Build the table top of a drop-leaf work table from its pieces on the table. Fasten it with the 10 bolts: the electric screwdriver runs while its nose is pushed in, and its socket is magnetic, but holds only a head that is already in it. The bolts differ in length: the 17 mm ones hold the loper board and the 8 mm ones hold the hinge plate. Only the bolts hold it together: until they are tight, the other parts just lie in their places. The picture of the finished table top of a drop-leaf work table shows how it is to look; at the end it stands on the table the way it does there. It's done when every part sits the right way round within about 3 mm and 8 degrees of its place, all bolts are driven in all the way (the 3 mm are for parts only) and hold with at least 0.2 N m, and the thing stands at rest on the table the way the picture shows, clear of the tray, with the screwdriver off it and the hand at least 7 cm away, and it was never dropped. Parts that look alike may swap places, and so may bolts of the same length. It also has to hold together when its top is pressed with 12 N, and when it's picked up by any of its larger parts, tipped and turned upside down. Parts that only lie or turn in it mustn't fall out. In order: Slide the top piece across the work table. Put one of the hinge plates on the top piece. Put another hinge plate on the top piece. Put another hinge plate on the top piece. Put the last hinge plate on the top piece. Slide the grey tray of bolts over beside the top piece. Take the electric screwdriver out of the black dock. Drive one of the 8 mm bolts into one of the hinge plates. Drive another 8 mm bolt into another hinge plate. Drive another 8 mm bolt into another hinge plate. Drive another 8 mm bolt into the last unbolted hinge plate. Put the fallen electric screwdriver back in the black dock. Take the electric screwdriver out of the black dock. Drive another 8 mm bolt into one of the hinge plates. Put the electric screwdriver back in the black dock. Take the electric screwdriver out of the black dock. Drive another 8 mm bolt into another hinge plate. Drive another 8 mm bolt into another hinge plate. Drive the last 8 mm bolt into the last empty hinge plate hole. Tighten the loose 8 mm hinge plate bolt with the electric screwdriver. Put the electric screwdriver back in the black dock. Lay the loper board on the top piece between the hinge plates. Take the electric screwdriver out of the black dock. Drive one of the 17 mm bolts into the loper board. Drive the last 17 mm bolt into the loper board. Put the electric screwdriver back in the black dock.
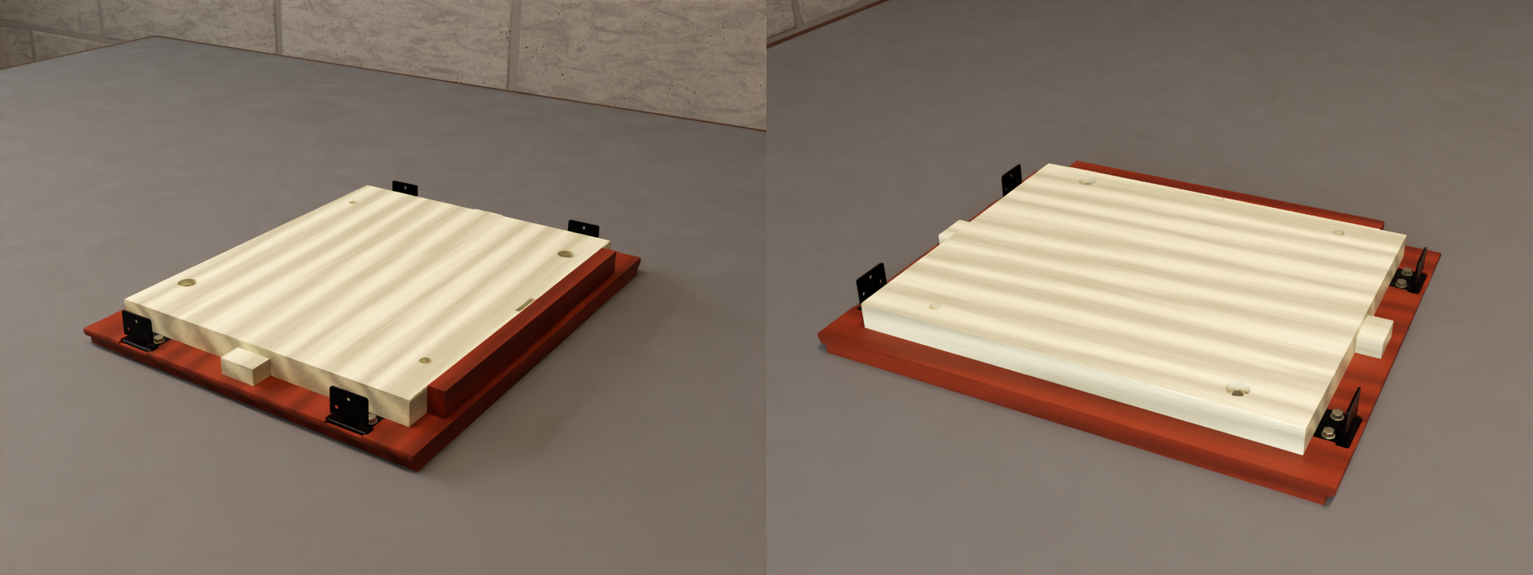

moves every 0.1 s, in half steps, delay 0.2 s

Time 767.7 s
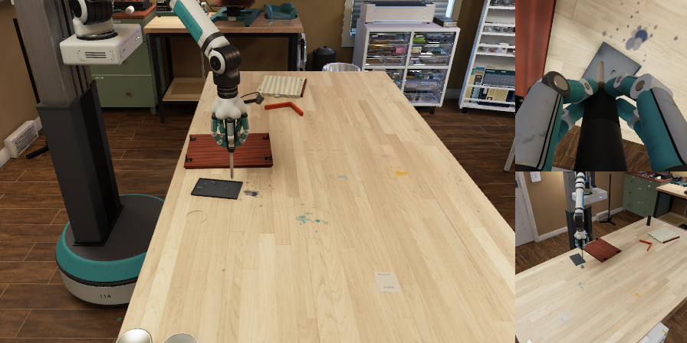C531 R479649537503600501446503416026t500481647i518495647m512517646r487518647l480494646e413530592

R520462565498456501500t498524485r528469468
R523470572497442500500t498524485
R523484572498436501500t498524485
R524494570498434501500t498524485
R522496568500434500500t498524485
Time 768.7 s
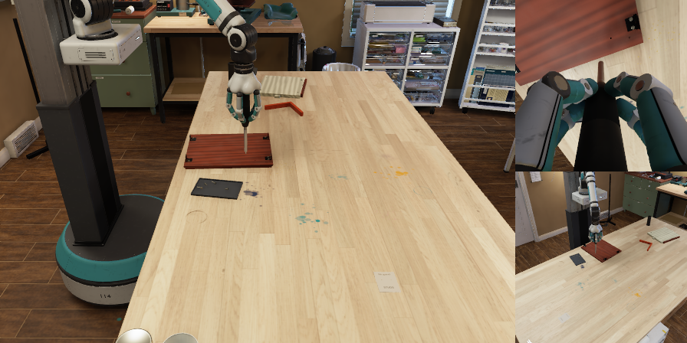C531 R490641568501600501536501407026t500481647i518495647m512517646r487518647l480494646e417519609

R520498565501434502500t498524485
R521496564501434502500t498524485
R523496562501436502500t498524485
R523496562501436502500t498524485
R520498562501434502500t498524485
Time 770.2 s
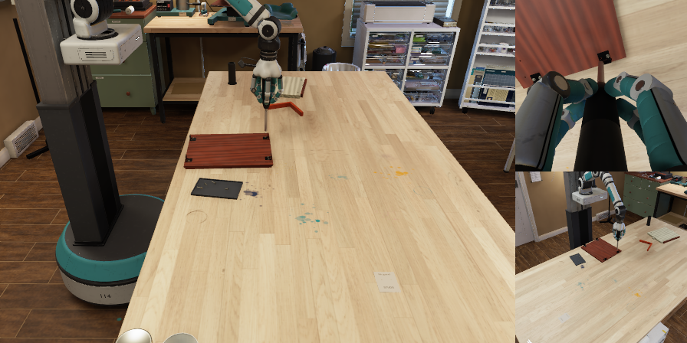C531 R508646614496600501594504533026t500481647i518495647m512517646r487518647l480494646e428524630

Rt498524485
Rt498524485
Rt498524485
Rt498524485
Rt498524485
Rt498524485
Rt498524485
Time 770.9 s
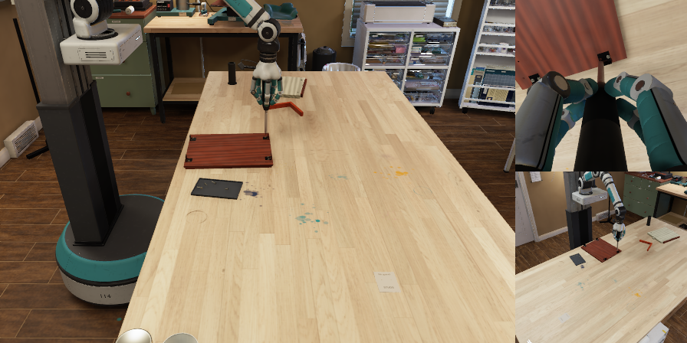C531 R507647614496600501594503533026t500481647i518495647m512517646r487518647l480494646e428524630

Rt498524485
Rt498524485
Rt498524485
Rt498524485i468511476
Rt498524485
Rt498524485
Rt498524485
Rt498524485i468512476
Rt498524485
Rt498524485
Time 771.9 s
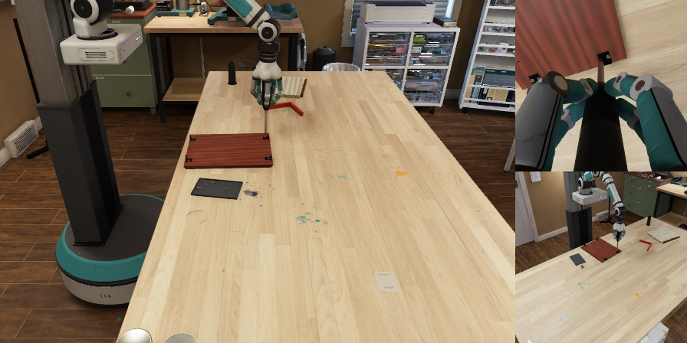C531 R507647614496600501594503533026t500481647i518495647m512517646r487518647l480494646e428524630

Rt498524485
Rt498524485
Rt498524485
Rt498524485
Rt498524485
R499498498t498524485
R499504498t498524486
R497508500t498524486
R497508500t498524485
R497506500t498524485
R497492500t498524485
Rt498524485
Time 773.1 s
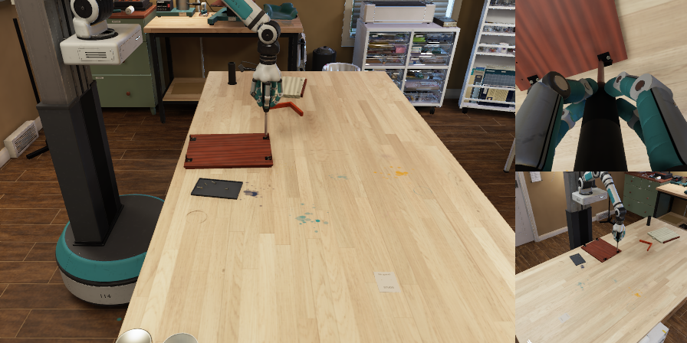C531 R507649614496600501594503533026t500481647i518495647m512517646r487518647l480494646e429525630

Rt498524485
Rt498524485
Rt498524485
R499496498t498524485
Rt498524485
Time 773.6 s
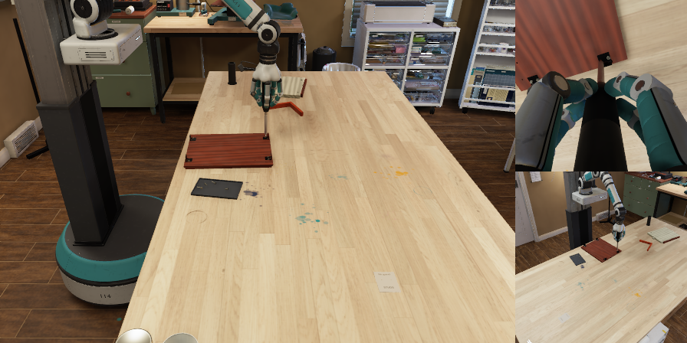C531 R507648614496600501594503533026t500481647i518495647m512517646r487518647l480494646e429525630

Rt498524485
Rt498524485
R499500498t498524485
R499502498t498524485
R499504498t498524485
R499506498t498524485
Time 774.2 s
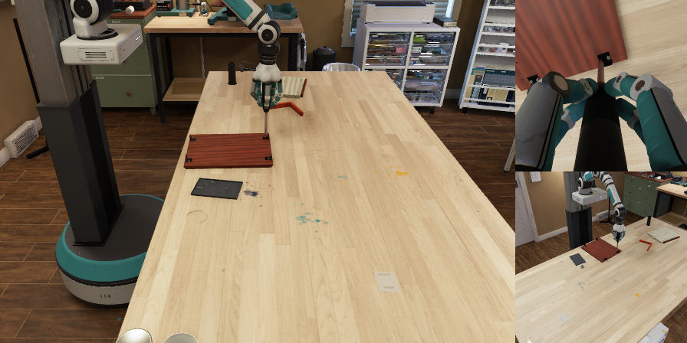C531 R507649613496600501594503533026t500481647i518495647m512517646r487518647l480494646e429525630

R497506500t498524485
R497506500t497524485
R499504498500500497500t497524485
Rt497524485
R499498498t497524485
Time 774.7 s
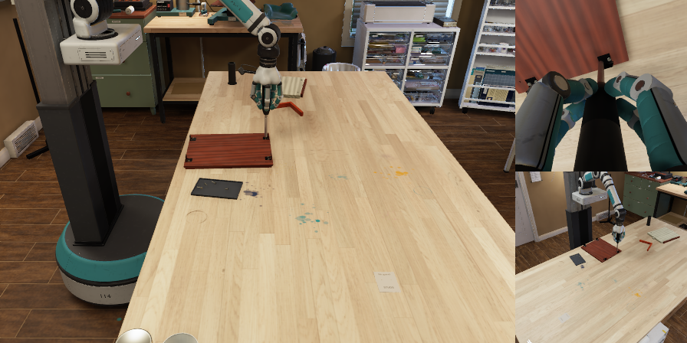C531 R507651613496600501594503533026t500481647i518495647m512517646r487518647l480494646e430527629

R498500501t497524485
R498502501t497524485
R499500498t497524485
R499500498t497524486
R497500500t497524486
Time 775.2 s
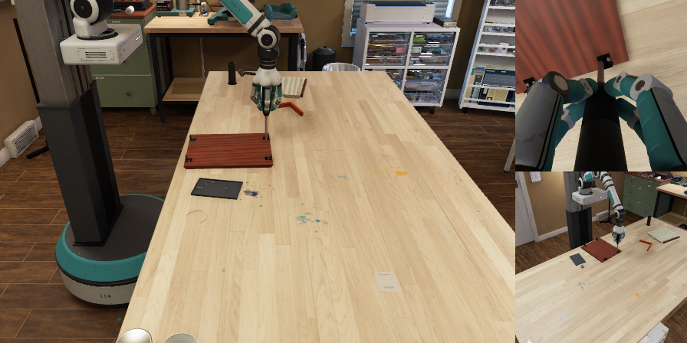C531 R508653614497600501594503533026t500481647i518495647m512517646r487518647l480494646e430527629

R497502500t497524485
R497504500t497524485
R499496498t497524486
Rt497524486l535514472
Rt497524486
Rt497524485
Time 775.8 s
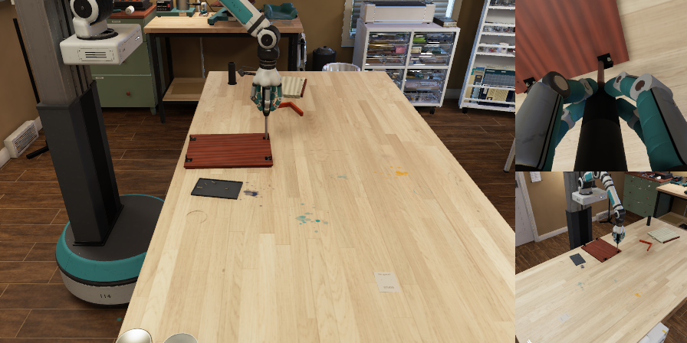C531 R508652613497600501594503533026t500481647i518495647m512517646r487518647l480494646e430528629

Rt497524485
Rt497524486
Rt497524486
Rt497524485
Rt497524485
R498500501t497524485
R498506501t498520488i472511481m478474475r525473474l531512477
R497508500t499509496i487505494m489488492r512487492l514506493
R497508500t500499500i499500500m499500500r500500501l500500501
R497508500i500500499m500501500r500501500l499500500
Ri500500499r500500499
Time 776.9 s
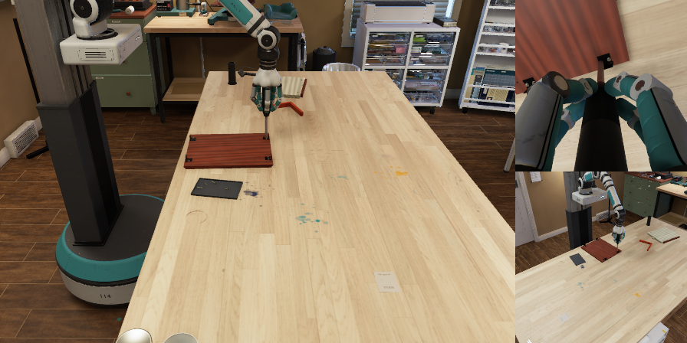C531 R508653613497600501594502533027t500480647i519494647m513517646r487519647l479494646e430528629

R494508500t500504498i495501498m498497499r504494497l505501498
Rt500515492i480506489m489484490r514481488l521506489
Rt500524485i468510478m481474479r521471477l533510478
Rt500528481i463512470m477470472r524467470l538512471
Ri464512471
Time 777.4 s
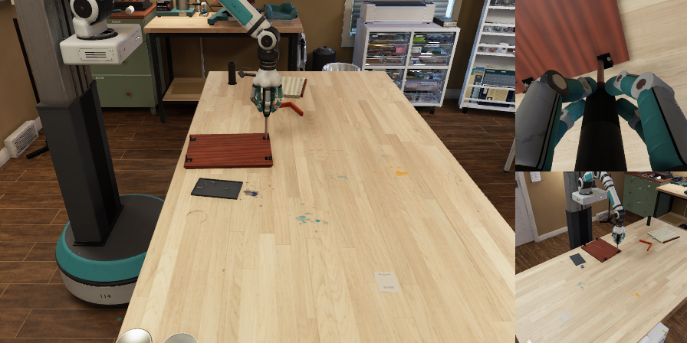C531 R508654613498600500594502533028t500480647i519494647m513518646r486519647l478493647e430528629

R494506500t500527482m478471473r524468471
hold
R493506501501500502500
hold
hold
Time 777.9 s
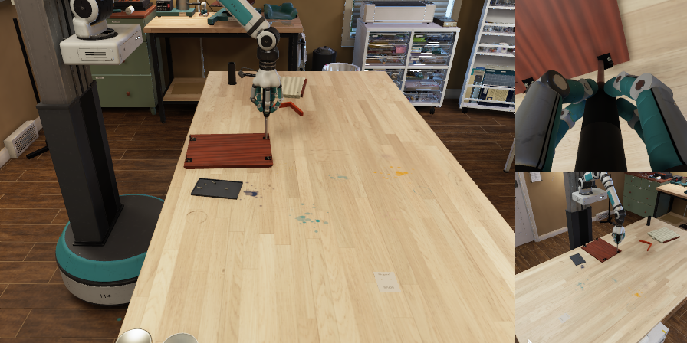C531 R508654613498600500594502534026t500481646i518494646m513517646r486518647l479494646e430528629

R496506501
R495506504
R494506505
R493508504r525468471
R490508501m478471473
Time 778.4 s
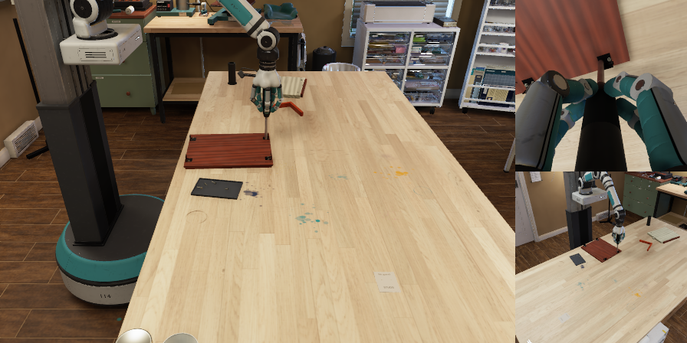C531 R508654613498600500594502534026t500481646i518494646m513517646r486518647l479494646e430528629

R492510499
R495512497
R496514498m477471473
R496518501
R494520502
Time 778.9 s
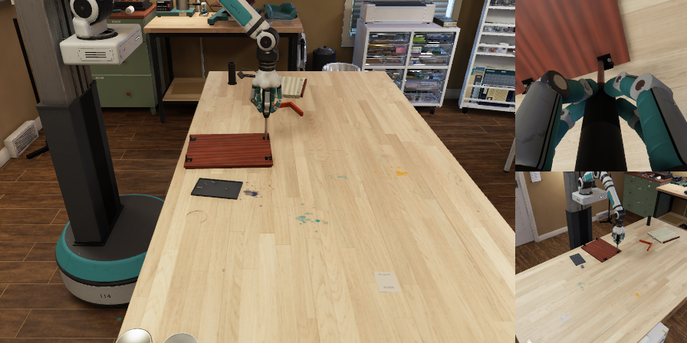C531 R508655613498600500594502534026t500481646i518494646m513517646r486519647l479494646e430528629

R494524502m478471473r524468471
hold
R493524501i464512471
hold
hold
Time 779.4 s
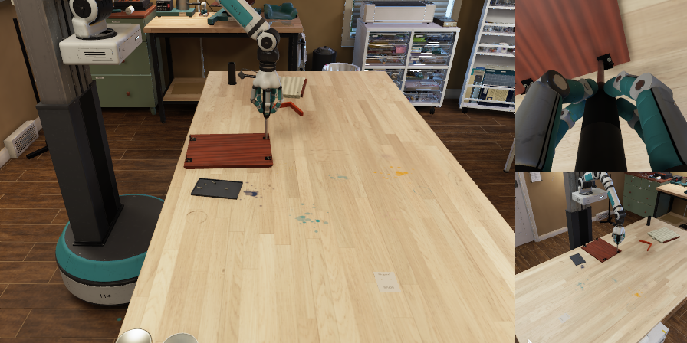C531 R508655613498600500594502534026t500481646i518494646m513517646r486518647l479494646e431529629

hold
hold
Rl537507472
R493524504
hold
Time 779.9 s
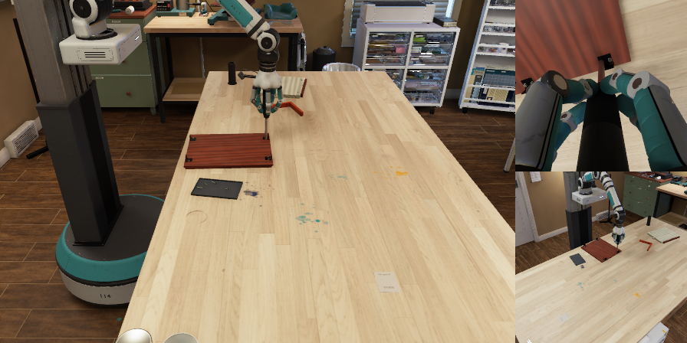C531 R508655613498600500594502534026t500481646i516489646m518513645r493521646l479500646e431530629

Rl537504473
hold
hold
hold
R491522502
